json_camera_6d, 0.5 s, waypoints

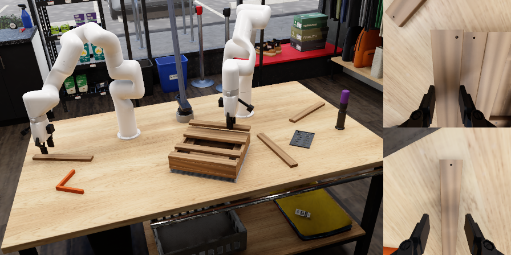R -701 93 1706, 7 87 48, 13 -48 87, 55. L 189 -27 1687, 7 87 49, -33 48 -81, 37. Camera 946, -6 -87 -49
{"right": {"position": [-0.701, 0.093, 1.706], "rotation": [-0.990, -0.002, 0.144, 0.127, -0.484, 0.866], "gripper": 0.055}, "left": {"position": [0.189, -0.027, 1.687], "rotation": [0.942, 0.108, -0.319, -0.330, 0.480, -0.812], "gripper": 0.037}}

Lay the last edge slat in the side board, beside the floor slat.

{"right": {"position": [-0.702, 0.111, 1.720], "rotation": [-0.989, -0.012, 0.146, 0.133, -0.488, 0.862], "gripper": 0.055}, "left": {"position": [0.189, -0.027, 1.687], "rotation": [0.942, 0.110, -0.318, -0.330, 0.481, -0.812], "gripper": 0.028}}
